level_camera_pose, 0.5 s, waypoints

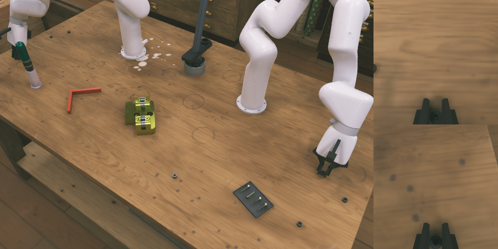R -816 915 1348, -28 91 -32, -74 1 67, 15. L 477 915 672, -24 91 -35, -82 0 57, 15. Camera 947, 0 72 69, 100 -1 0
R296729587472591468426501567015 L619729418476591465418500557015

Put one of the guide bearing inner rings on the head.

R296720587472591468426501567008 L619720418476591465418500557008
